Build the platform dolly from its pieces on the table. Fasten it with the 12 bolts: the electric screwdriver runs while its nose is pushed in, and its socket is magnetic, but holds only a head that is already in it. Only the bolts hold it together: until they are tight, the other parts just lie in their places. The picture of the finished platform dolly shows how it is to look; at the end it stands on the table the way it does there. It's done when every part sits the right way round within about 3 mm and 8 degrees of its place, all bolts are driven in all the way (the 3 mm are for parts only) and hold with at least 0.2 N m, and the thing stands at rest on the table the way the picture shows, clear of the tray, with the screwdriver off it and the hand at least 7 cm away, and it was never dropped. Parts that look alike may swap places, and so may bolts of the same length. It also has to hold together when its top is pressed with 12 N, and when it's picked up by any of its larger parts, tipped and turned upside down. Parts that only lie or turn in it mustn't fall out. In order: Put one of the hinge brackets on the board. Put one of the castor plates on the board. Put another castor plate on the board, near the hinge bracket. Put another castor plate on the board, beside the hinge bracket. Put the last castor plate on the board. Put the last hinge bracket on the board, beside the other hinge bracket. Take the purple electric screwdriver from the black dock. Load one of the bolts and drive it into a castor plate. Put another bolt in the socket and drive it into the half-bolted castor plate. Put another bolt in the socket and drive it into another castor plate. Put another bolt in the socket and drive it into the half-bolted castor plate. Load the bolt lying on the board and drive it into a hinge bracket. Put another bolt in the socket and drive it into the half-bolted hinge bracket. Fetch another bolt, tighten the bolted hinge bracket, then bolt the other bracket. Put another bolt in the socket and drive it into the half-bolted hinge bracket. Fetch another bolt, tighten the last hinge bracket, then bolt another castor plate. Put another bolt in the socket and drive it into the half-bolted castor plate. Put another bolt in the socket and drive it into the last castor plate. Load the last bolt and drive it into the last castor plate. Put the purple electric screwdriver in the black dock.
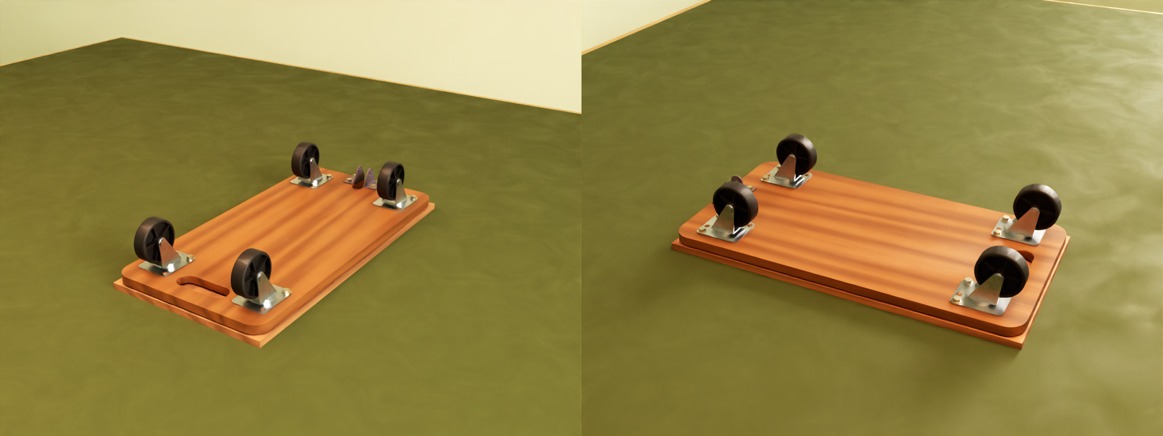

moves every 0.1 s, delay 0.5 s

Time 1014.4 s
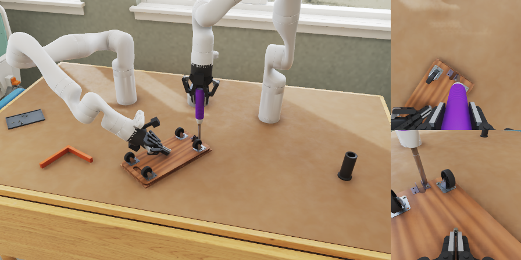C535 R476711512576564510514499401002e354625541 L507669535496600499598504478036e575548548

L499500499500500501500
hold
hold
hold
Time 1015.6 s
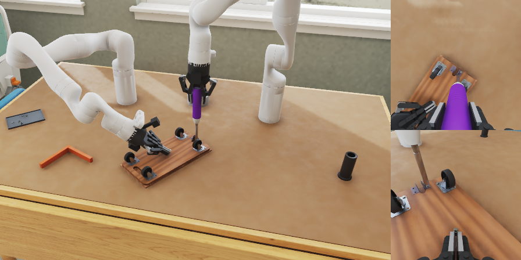C535 R476711512576564510514499401002e354625541 L504668533496600499598504479036e574549546

L500503500
L500503500
L500504500
L500504500
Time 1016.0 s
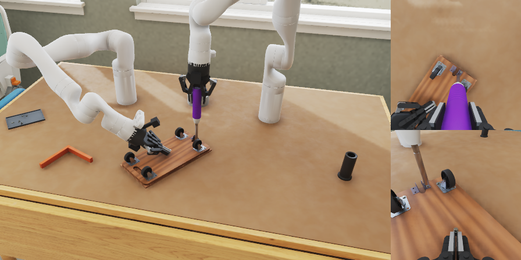C535 R476711512576564510514499401002e354625541 L504668533496600499598504479036e574549546

L501506500
L501506500
L501506500
hold
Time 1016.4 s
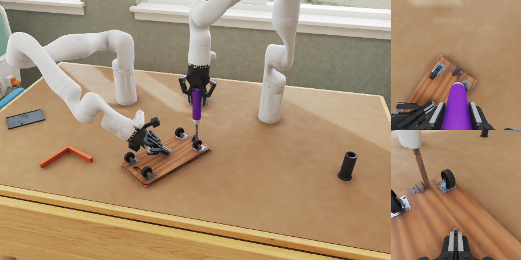C535 R476711512576564510514499401002e354625541 L504669533496600499598504479036e573549546

L501506499
hold
hold
hold
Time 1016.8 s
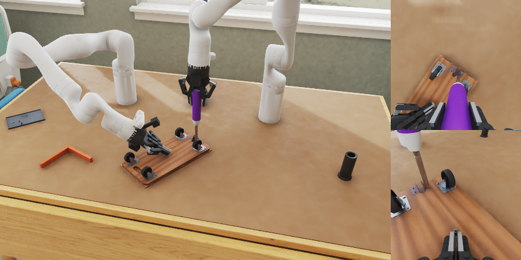C535 R476711512576564510514499401002e354625541 L504670533496600500598504479036e573550545

hold
L501504500
hold
hold
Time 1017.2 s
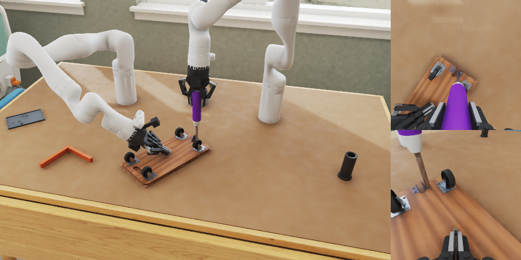C535 R476711512576564510514499401002e354625541 L504670533496600499598504479036e572550545

L500504500
hold
hold
L501504500
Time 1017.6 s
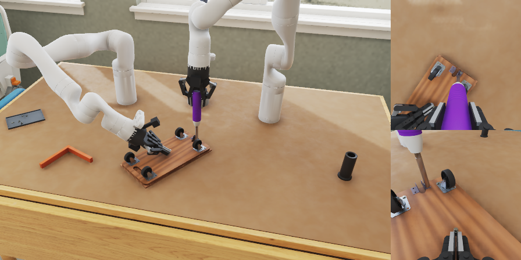C535 R476711512576564510514499401002e354625541 L504671533496600499598504479036e572550545

hold
hold
L500504500
hold
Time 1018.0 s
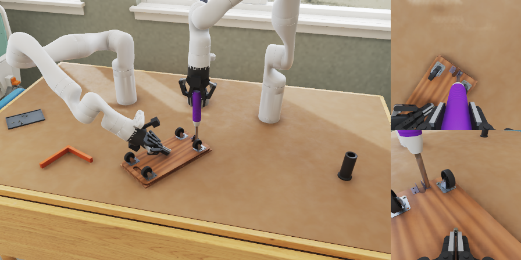C535 R476711512576564510514499401002e354625541 L504671533496600499598504479036e572550545

hold
hold
hold
hold
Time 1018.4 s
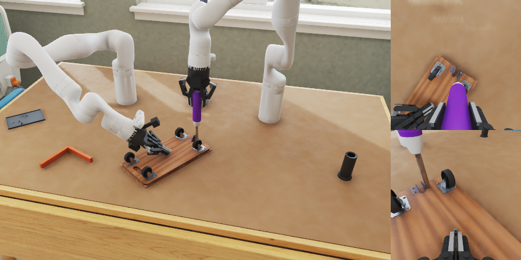C535 R476711512576564510514499401002e354625541 L504671533496600499598504479036e572550545

hold
hold
hold
hold
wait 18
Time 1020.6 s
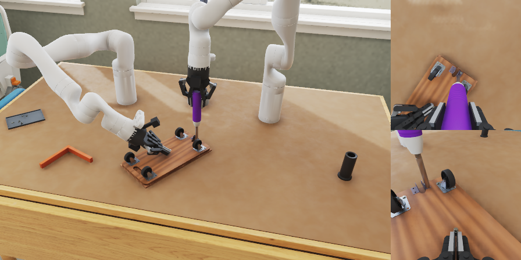C535 R476711512576564510514499401002e354625541 L504671533496600499598504479036e572550545

hold
hold
hold
hold
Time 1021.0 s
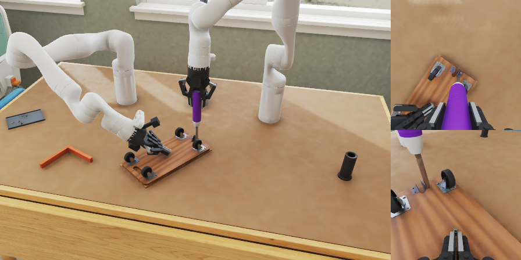C535 R476711512576564510514499401002e354625541 L504671533496600499598504479036e572550545

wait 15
L500502500
L500499500
L500496500
L500492500
L500487500
R500502500 L500477500
R500499500 L500473499500500501500
R497492500 L498472494499500504500
R493485500 L497476489499500507500
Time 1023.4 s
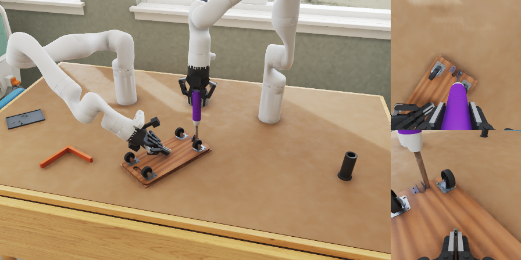C535 R476711512576564510514499401002e354625541 L504670532496600499598504479036e573549545

R490483498 L495484482499500512500
R490486498 L493492476498500517500
R493492498 L493499473498500519500
R497498500 L492502473497500520500
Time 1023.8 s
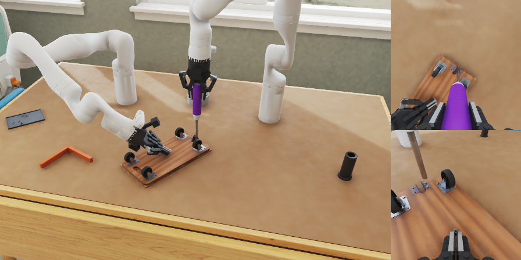C535 R476711512576564510513499401002e354625541 L504662532495600499598505478036e576547550

R502502501 L493505476498500517500
R504504500 L494506481498499513500
L495506488499499508500
L496505495
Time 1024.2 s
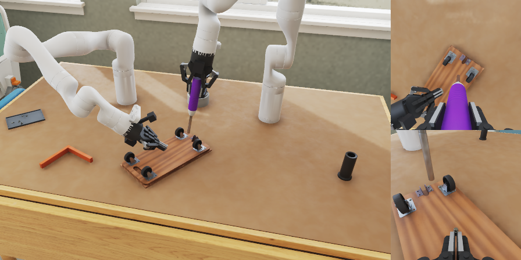C535 R472705511576564509513499401002e352621544 L502655526478598497595521478036e584545557

R500500500 L498503498500500501500
hold
hold
hold
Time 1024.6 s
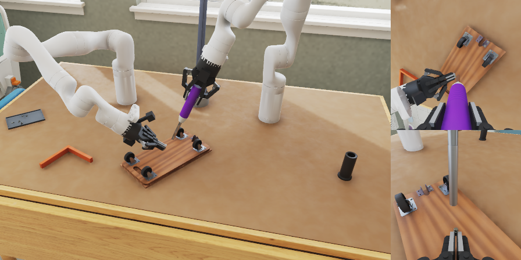C535 R472705511576564510513499401002e352621544 L499657515456589494588542477036e592546555

hold
hold
hold
hold
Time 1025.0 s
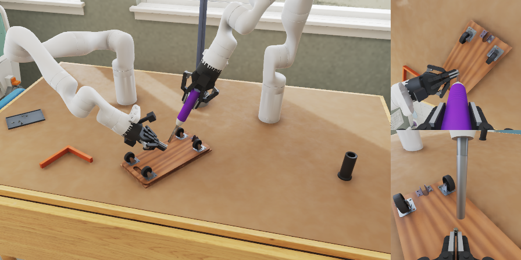C535 R473705511576564510513499401002e353621544 L498659514453588494586545477036e592547552

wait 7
L499501501
L497504502
L496507503
L496508502
L496507502
L498505501
L498503501
L499503500
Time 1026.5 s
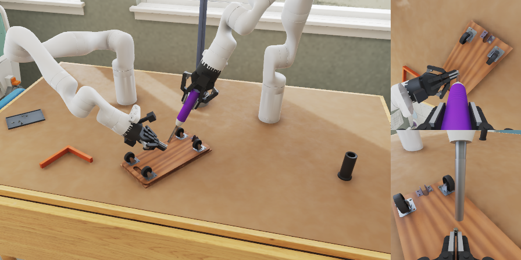C535 R473705511576564510513499401002e352621544 L498660514453588494587545477036e592547551

R500499500 L497504500500500501500
L497506500
R502498500500500499500 L496505500
L497502499
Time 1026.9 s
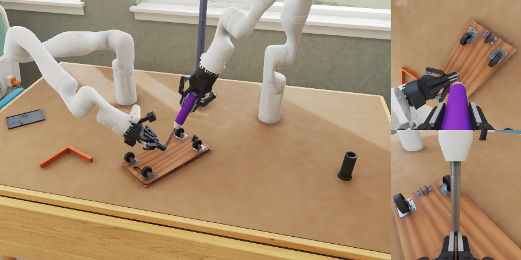C535 R473705511576564510513499401002e353621544 L496663515453588494586545477036e590548549

L498500500
L500497501
L501496501
R502497501
